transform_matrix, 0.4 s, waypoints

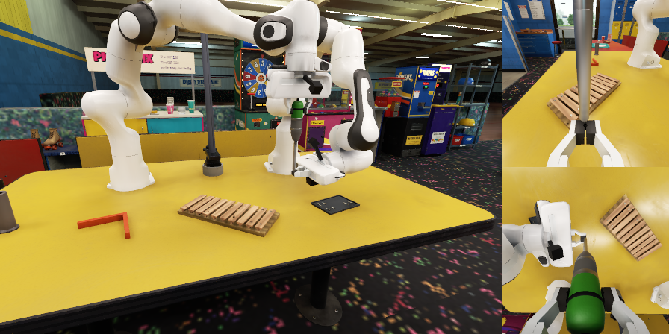R 457 196 340, -2 1 -100, 0 -100 -1, 36. L 456 208 133, 0 -99 -12, -100 0 0, 2. Camera 1155 -174 401, -91 29 -30, 30 95 1
right matrix: 1.000 0.004 -0.020 0.457 0.004 -1.000 0.007 0.196 -0.020 -0.007 -1.000 0.340; gripper: 0.036
left matrix: -0.002 -1.000 -0.004 0.456 -0.117 0.004 -0.993 0.208 0.993 -0.001 -0.117 0.133; gripper: 0.002

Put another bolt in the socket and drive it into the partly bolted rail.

right matrix: 1.000 0.004 -0.022 0.457 0.004 -1.000 0.005 0.195 -0.022 -0.005 -1.000 0.332; gripper: 0.000
left matrix: -0.001 -1.000 -0.004 0.456 -0.115 0.004 -0.993 0.208 0.993 -0.001 -0.115 0.134; gripper: 0.003
